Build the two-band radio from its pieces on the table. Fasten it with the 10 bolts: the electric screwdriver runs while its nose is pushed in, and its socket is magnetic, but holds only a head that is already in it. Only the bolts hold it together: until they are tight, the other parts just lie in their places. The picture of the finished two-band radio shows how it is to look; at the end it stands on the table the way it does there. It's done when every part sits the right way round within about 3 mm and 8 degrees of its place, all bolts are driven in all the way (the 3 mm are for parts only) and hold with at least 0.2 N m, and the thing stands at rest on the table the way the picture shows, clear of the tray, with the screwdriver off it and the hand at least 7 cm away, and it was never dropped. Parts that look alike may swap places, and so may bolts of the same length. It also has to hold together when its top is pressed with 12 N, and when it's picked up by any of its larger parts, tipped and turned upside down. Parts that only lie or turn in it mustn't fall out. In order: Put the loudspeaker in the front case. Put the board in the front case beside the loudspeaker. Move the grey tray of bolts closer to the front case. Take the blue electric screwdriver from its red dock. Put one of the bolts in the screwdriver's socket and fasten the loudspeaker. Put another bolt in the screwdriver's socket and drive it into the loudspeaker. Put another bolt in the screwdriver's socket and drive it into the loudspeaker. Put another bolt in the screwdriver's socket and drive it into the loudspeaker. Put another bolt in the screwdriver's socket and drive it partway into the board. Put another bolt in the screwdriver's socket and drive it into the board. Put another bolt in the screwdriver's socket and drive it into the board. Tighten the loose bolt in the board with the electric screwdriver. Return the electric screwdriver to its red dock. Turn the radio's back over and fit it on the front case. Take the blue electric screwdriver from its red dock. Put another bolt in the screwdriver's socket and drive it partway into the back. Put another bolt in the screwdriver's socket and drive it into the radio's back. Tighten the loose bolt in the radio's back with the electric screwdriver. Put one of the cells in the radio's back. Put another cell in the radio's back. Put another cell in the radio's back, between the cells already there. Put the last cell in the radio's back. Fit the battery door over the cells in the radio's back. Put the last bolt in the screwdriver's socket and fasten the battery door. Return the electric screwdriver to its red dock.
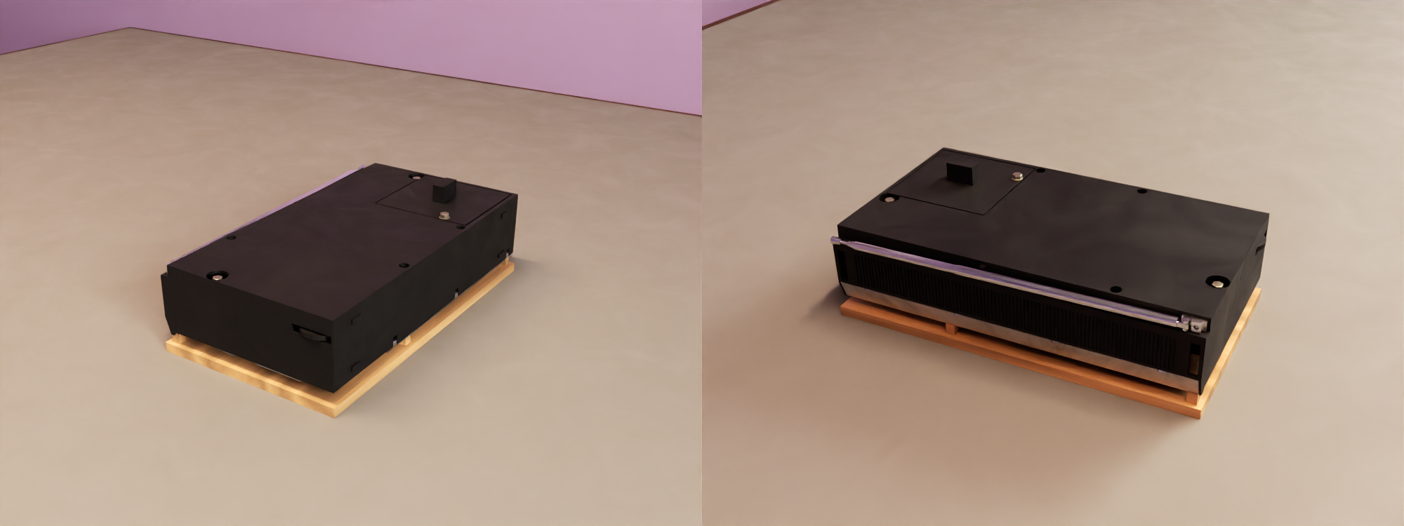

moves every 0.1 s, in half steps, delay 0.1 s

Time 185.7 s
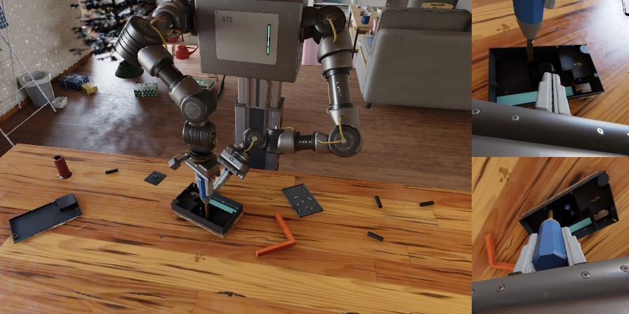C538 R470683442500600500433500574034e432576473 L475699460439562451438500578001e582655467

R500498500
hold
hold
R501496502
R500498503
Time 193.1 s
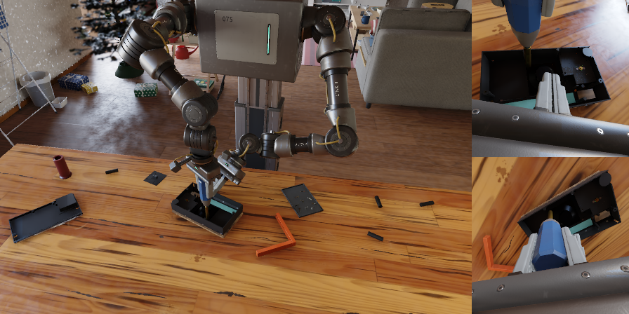C538 R470685442499600500433499574034e433578473 L470704456439562451438500578001e577656468

L481524484
L490518493
L496514498
L499514498
L499514498
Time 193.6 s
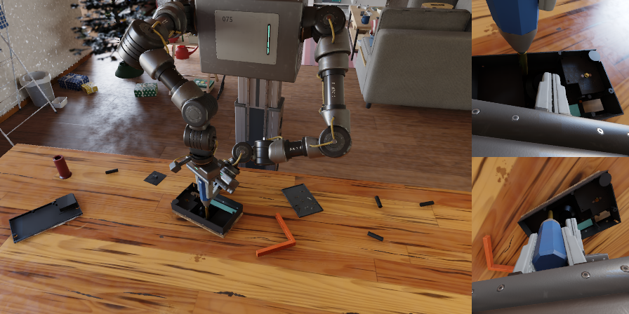C538 R470685442499600500433499574034e433578473 L466709453439562451438500578001e574657468

L499514498
L499510498
R500510500 L501510502
hold
R500510500
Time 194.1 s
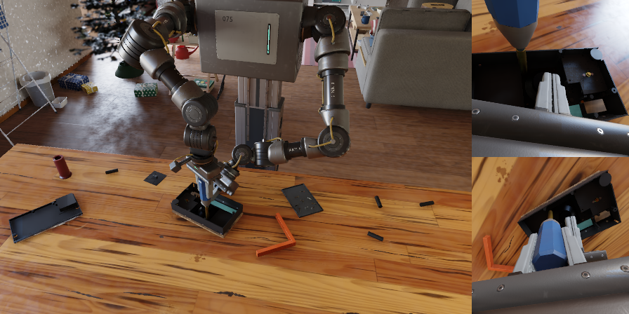C538 R470685442499600500433499574034e433578473 L466711453438561451438500578001e573657469

hold
hold
hold
hold
hold
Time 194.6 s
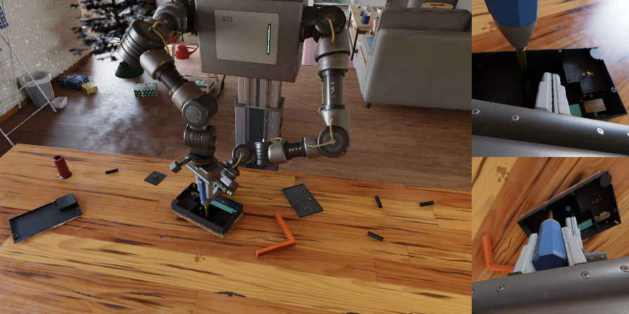C538 R470686442499600500433499574034e433578473 L466711453438561451438500578001e573658469

hold
hold
R500504500
R500498500
R500488500
R500480500
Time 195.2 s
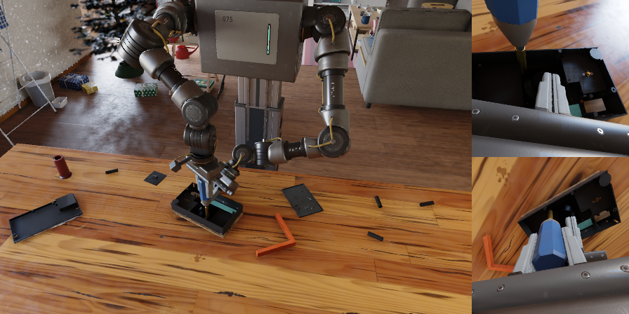C538 R470685442499600500433499574034e433578473 L466711453438561451438500578001e573658469

R500470500
R500462497
R500468497
R502482499
hold
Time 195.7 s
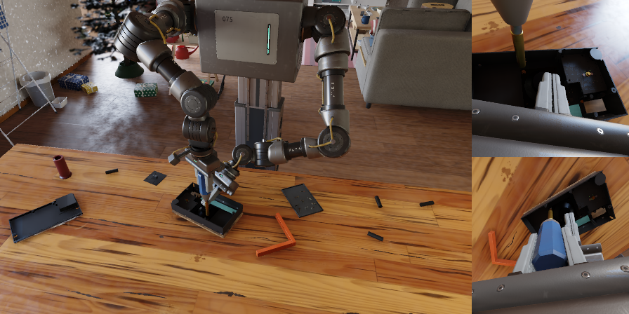C538 R470678441500600500433500574034e432573474 L466711453438561451438500578001e573658469

R499498498
hold
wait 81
L504508499
L506496501
R500494500 L512478506
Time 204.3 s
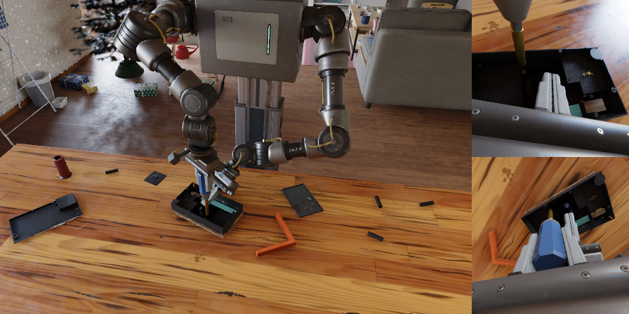C538 R470678441500600500433500574034e431573474 L466711453438561451438500578001e574658469

R501482502 L523448511
R502464506 L540432511504496502500
R506440522500504500500 L566440496512490503500
R511428536500514500500 L585462478526480506500
R516442550500536500500 L592484460541466509500
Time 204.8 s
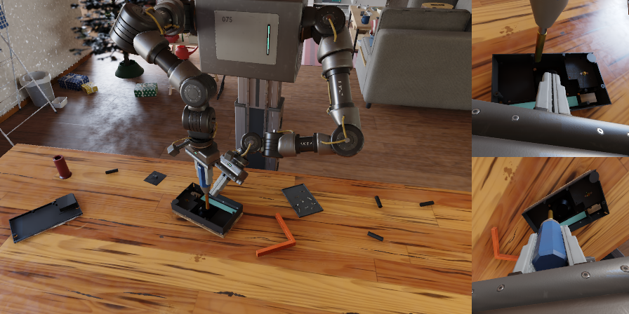C538 R471670444500600500435500576034e430568475 L476699453440564452434495575001e582654466

R520462555500556500500e487478507 L593500455553454511500e570482504
R520476557500566500500 L596508452557446510500
R518478559502570499500 L599508453559442509500
R517480561502570499500 L601510462557440508500
R519480560502570499500e497496502 L598510471555438504500
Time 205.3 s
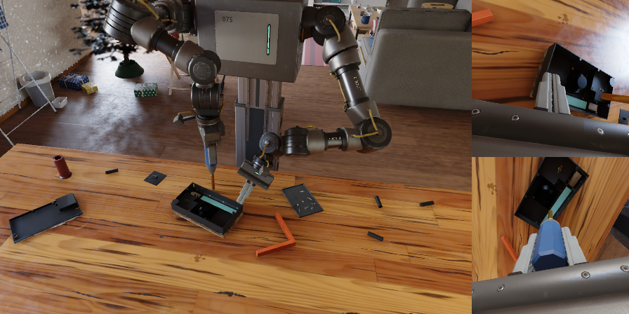C538 R476661459500600500485500599034e425562477 L502699441453579462412461527001e601648466

R521480559501570502500 L595510488554434503500
R521480559501570502500 L590508501552432500510
R520482555500566500500 L587510518548430498500e516452468
R516486550502558499500 L582510532545428497500e517430455
R511490536502542499500 L579510547542426494500e516418451
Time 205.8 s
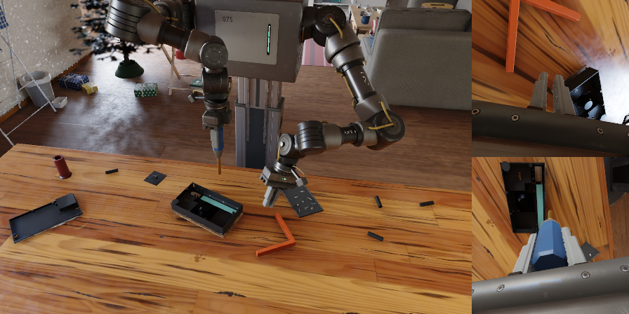C538 R480657471499600500536501593034e426562477 L522700442468591474415460465011e605642462

R508494524500528500500 L576508561539426492500e508420453
R504496509500514500500 L572508576536426489500e493426453
R502498503 L568508587533426488500e481432454
L567506595531424485500e471434457
L567506595527426483500e466438460
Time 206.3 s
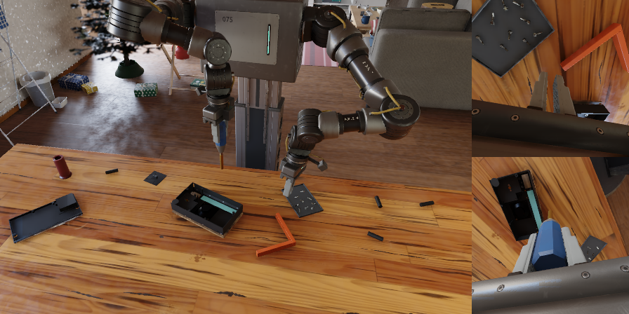C538 R482656475499600500552500585034e427562477 L539702459486598488454483413011e606623451

L567512592523434484500e466450467
L563522583518446484500e477480482
L547536562512468489500
L528548539
L514548519502498499500
